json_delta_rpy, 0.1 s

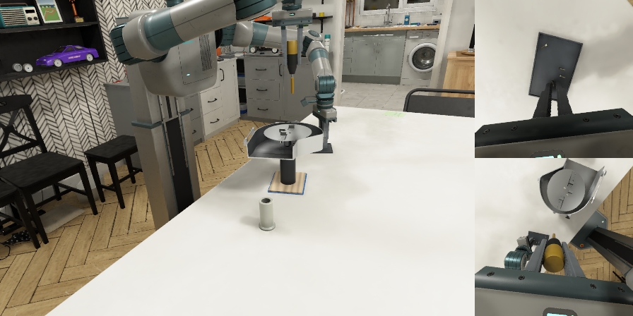R 442 134 390, 0 1 -100, -89 -46 0, 36. L 502 315 15, 0 0 -100, -71 70 0, 12. Base. Camera 925 -927 563, -53 74 -42, 83 55 -8

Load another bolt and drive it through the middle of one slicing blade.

{"right": {"grip": 0.20}}
